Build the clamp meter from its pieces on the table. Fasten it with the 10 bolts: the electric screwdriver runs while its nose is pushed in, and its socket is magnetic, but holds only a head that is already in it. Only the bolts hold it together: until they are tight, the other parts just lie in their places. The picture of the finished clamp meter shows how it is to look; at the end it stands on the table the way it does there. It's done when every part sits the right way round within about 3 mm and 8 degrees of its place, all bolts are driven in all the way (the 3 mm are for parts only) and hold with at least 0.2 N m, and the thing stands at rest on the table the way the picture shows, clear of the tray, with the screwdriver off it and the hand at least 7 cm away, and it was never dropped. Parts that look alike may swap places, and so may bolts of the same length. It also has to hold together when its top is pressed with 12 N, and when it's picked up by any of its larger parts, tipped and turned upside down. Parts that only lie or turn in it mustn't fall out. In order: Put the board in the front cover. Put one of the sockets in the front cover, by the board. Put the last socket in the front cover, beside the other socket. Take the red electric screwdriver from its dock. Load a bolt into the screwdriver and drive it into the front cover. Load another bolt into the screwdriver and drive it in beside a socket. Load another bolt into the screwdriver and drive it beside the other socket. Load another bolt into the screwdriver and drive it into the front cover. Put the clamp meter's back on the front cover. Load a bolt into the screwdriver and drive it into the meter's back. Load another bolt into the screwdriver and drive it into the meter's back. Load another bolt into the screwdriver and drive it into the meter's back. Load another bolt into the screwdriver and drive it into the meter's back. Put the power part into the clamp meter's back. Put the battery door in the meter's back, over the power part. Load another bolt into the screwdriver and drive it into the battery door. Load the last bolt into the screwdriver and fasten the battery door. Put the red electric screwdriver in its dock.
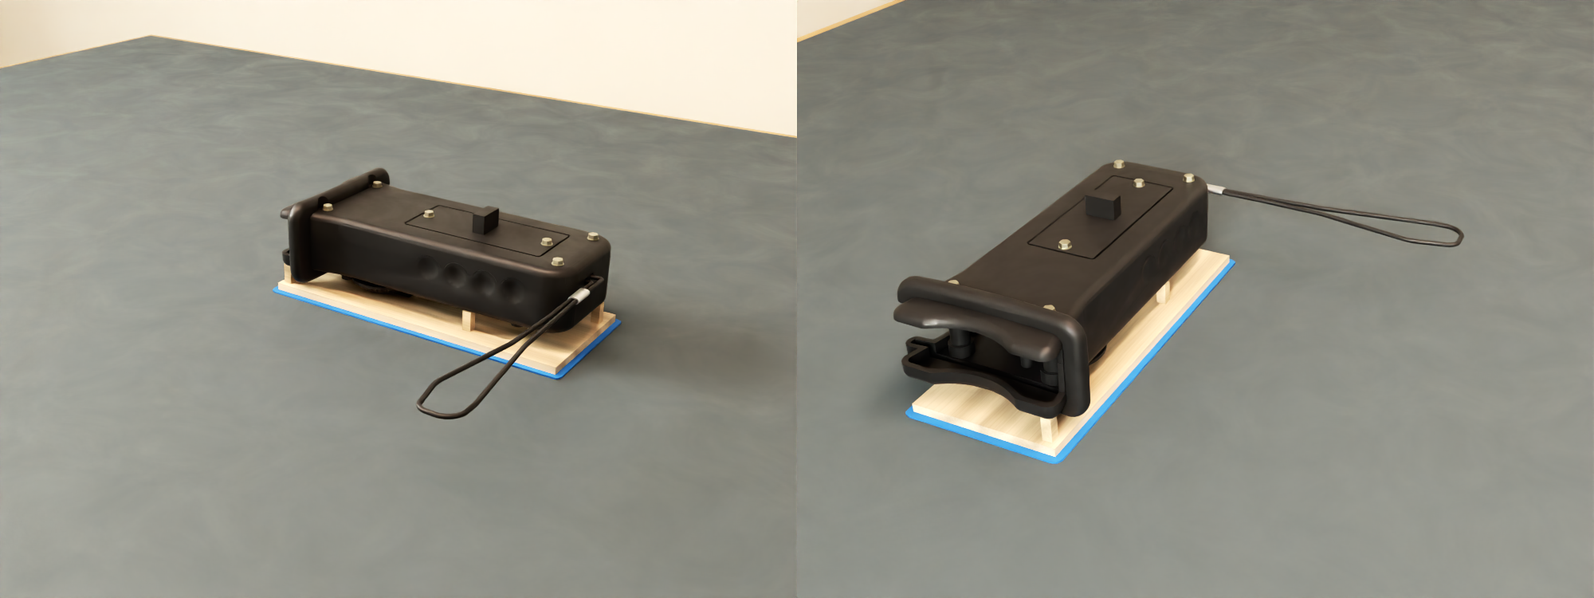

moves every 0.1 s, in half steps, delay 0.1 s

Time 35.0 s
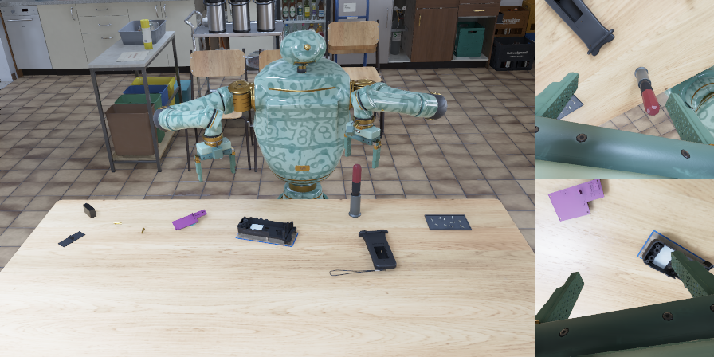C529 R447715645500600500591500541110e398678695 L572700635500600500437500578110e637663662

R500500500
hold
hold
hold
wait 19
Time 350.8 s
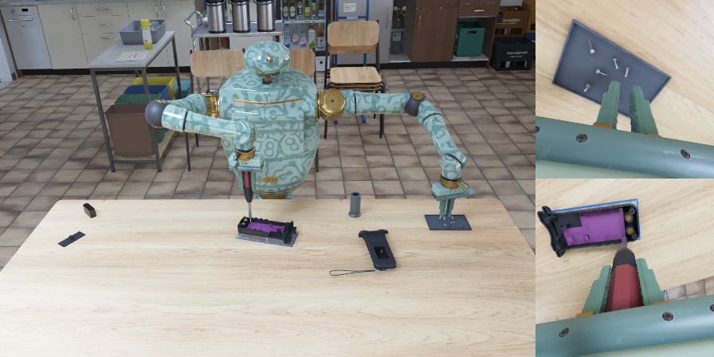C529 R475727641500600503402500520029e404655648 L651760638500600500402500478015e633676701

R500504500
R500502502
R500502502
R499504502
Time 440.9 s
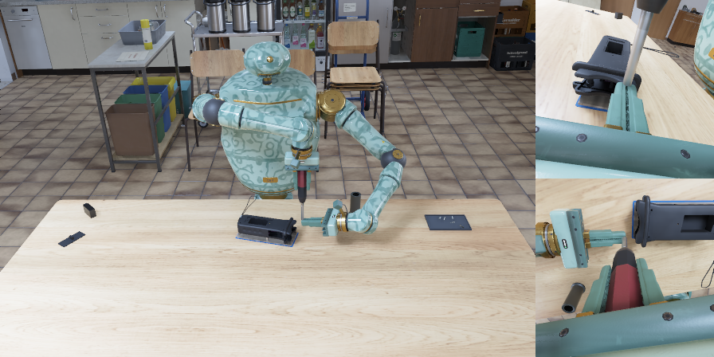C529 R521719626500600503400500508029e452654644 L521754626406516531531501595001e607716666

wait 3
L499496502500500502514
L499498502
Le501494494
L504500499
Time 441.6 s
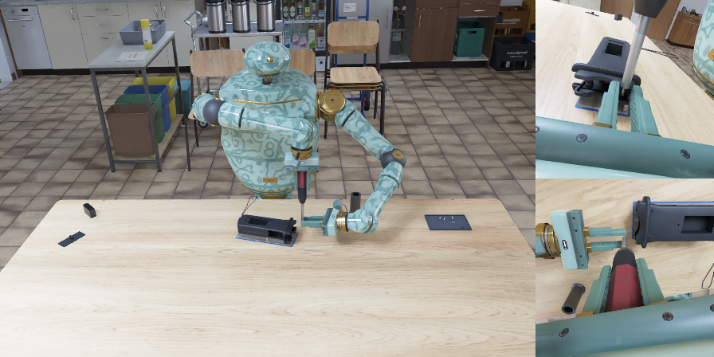C529 R521720625500600503400500508029e452654644 L521753626406515531531500595015e607716666

R499496502 L510498498
R496494501 L520496499505500495500
R491490496 L535496500514498490500
R476480487 L548494501528494481500
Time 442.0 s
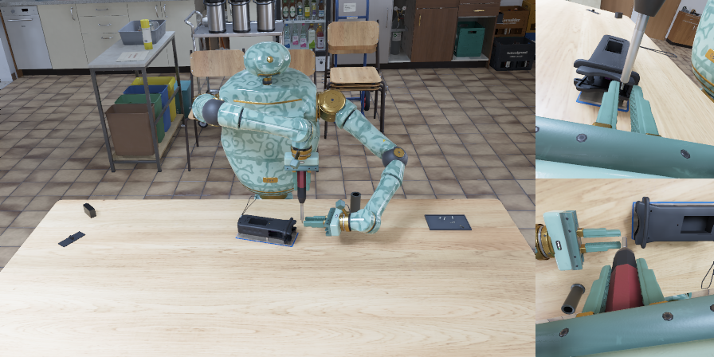C529 R520719625500600502400500508029e451653644 L526753626406517531530494595015e609713666

R455470478 L560492500544488471500
R441468471 L563492505556484461500
R439474468 L567494512564480458500
R450490473 L570496516565476455500
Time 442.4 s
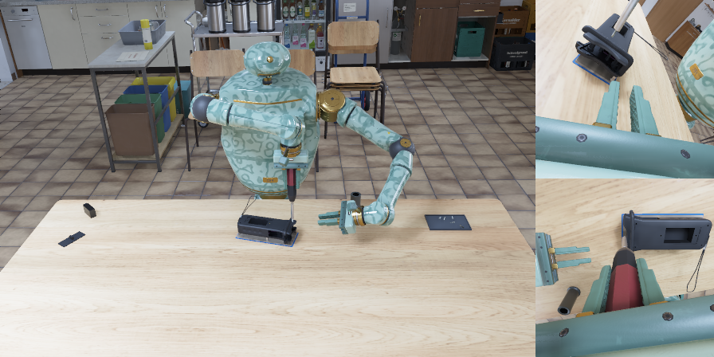C529 R509713619501600502400500508029e441650643 L540751627410531529511451586015e617704670

R468510485 L573496513565472455500
R484516496 L573494513563468456500
R494512501 L572492515561466456500
R499506502 L569494514560462458500
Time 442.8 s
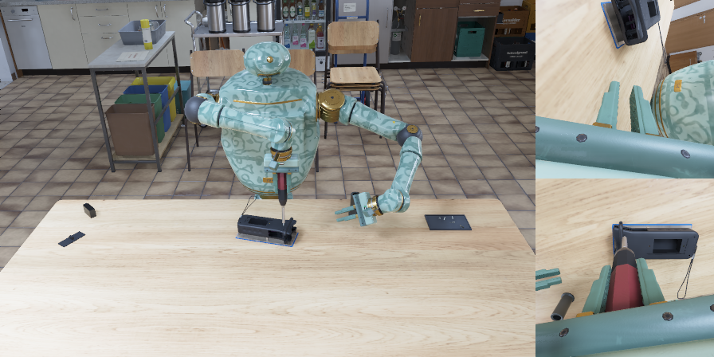C529 R504716617500600503400500508029e438651643 L554751629415546527476421557015e623697675

L569500514560458458500
L567502514558456459500
L568502516555454458500
L568502516552452458500
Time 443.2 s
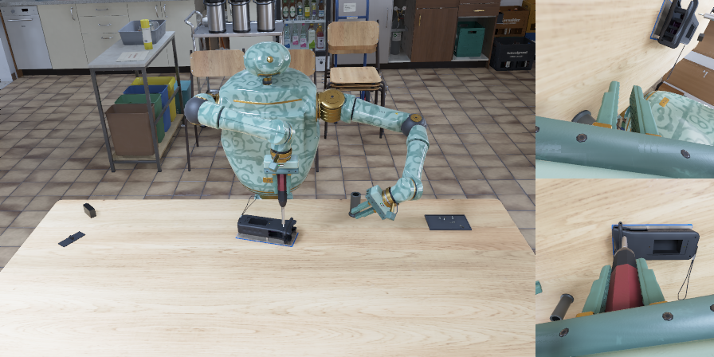C529 R504717617500600503400500508029e438651642 L571751632425562524436423498015e628688684

L572504509552448460500
L574504509550444461500
L575504512546442462500
L576502514544440462500
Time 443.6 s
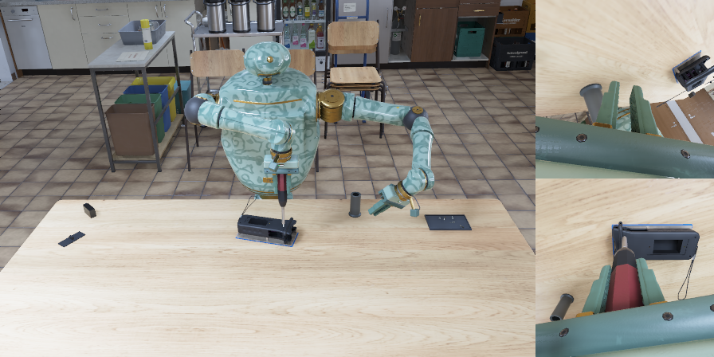C529 R504717617500600503400500508029e438651642 L588751634437575520430455445015e631684690

L573502513540438463500
L571502511537436464500
L571502513537434464500
L571502513535432465500
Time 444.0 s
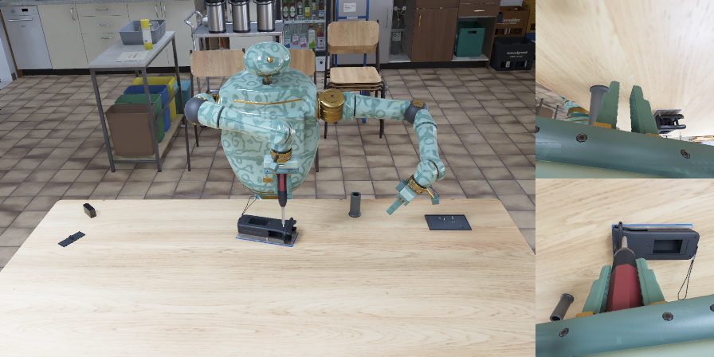C529 R504717617500600503400500508029e438651642 L604752637450585516460494408015e632680696

L571506513531430466500
L573508513527428467500
L573508511523426468500
L571510511520424470500
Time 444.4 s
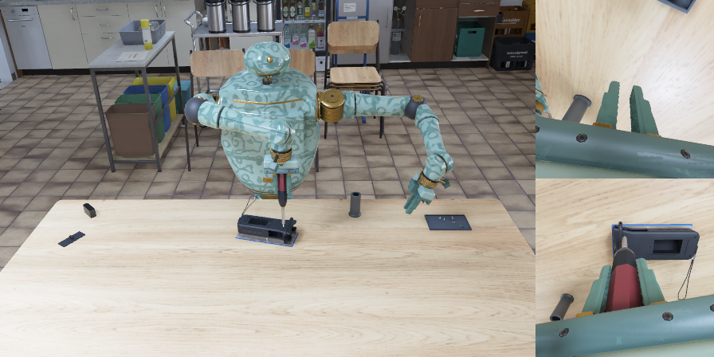C529 R504717617500600502400500508029e438651642 L620754639466593511516517403015e633678701

L571510513518422471500
L574512515516422471500
L573514513512422472500
L573512513508422473500e500500516
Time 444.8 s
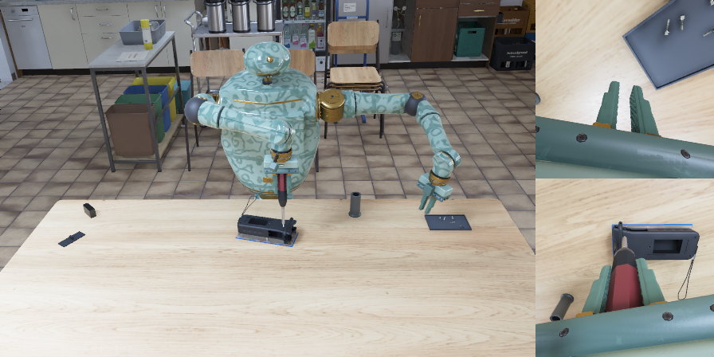C529 R504717617500600502400500508029e438651642 L637757641481598506571518432015e633676704

L575512512504420474500
L566510510501426477500
L556506511499436480500
L539504509499456486500
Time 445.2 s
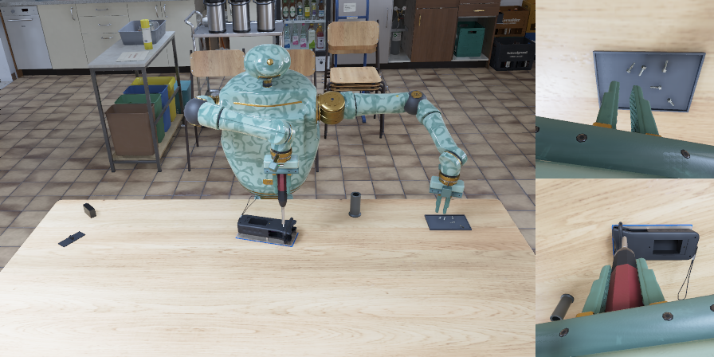C529 R504717617500600502400500508029e437652642 L650759643495600502597505476015e633676706

L523502503498476492500
L511502501499488496500
R500498502 L502500501
hold
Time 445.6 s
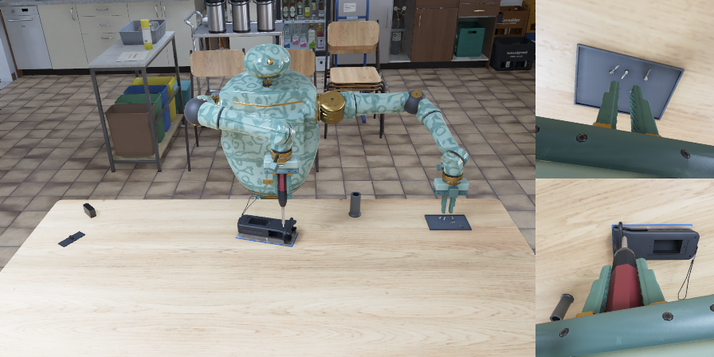C529 R504717617500600503400500508029e438652642 L655760644500600500600500494015e633676707

hold
hold
hold
hold
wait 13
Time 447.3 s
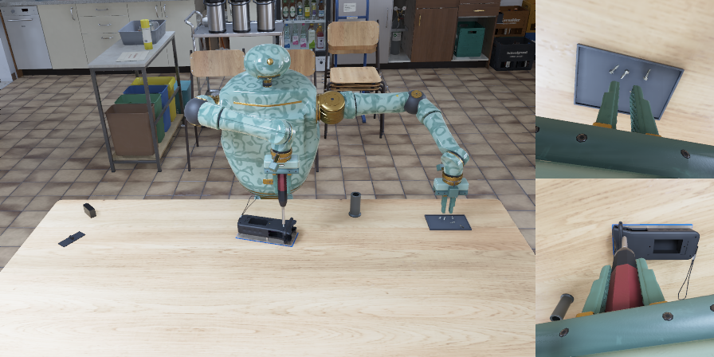C529 R504717617500600502400500508029e438652642 L655760644500600500600500493015e633676707

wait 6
R499500502
R499502502
R497504503
R497506503
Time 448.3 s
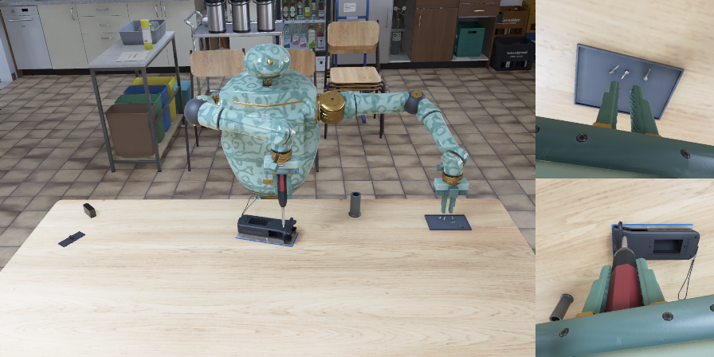C529 R504718617500600502400500508029e437652642 L655760644500600500600500493015e633676707

R497508503
R499506502
R499504502
R500504502
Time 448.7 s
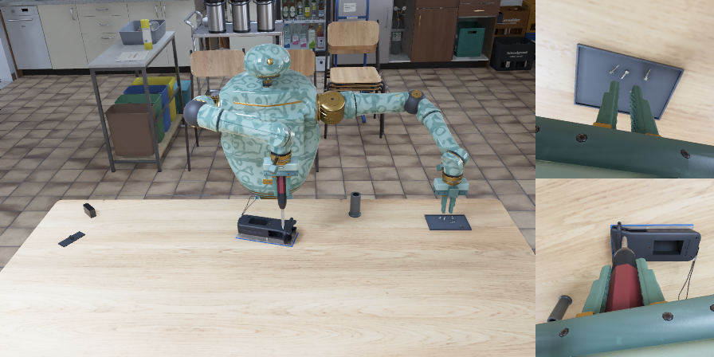C529 R504720617500600503400500508029e437654642 L655760644500600500600500493015e633676707

R500504502
R500498502
hold
hold
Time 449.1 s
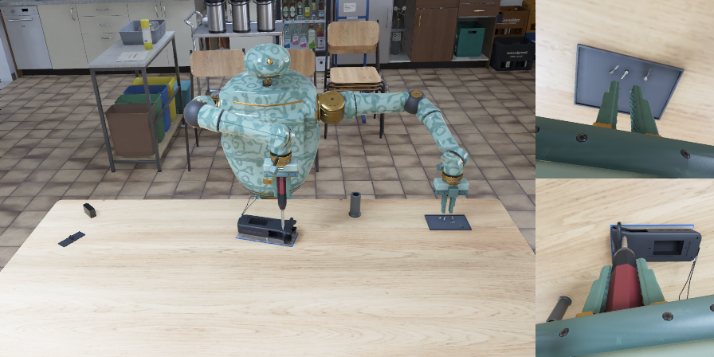C529 R504720617500600502400500508029e437654642 L655760644500600500600500493015e633676707

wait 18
R502498501
R504498501
hold
R500500500
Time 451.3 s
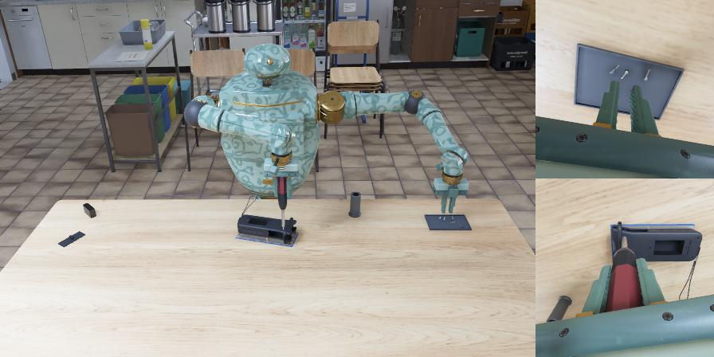C529 R505720618500600503400500508029e438654642 L655760644500600500600500493015e633676707

R500498502
R499496504
hold
R496496501
